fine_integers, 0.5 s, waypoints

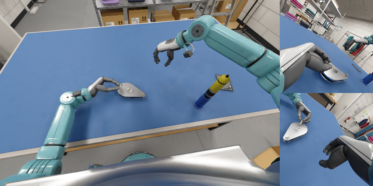R 572 -182 892, 0 0 -100, 63 77 0, 30, tips 15 24 124, 21 69 126, 4 69 126. L 507 61 822, -18 -97 -19, -98 19 -4, 5, tips 16 -36 124, 21 -55 125, 4 -56 126. Base. Head -8 58. Camera 157 -10 1296, 52 -7 -85, -14 -99 0
57227,-18248,89223,10537,29564,54,2988,1512,2428,12418,2133,6925,12561,420,6908,12554,50693,6115,82167,11745,-14634,10155,451,1553,-3581,12428,2117,-5502,12547,415,-5562,12571,0,0,0,-1407,10135

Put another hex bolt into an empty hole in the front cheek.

57254,-18240,89205,10535,29567,59,3019,1522,2381,12423,2131,6931,12560,424,6933,12576,50713,6329,81538,11390,-14231,10430,0,1529,-4034,12331,2046,-5295,12504,381,-5198,12379,0,0,0,-1403,10133
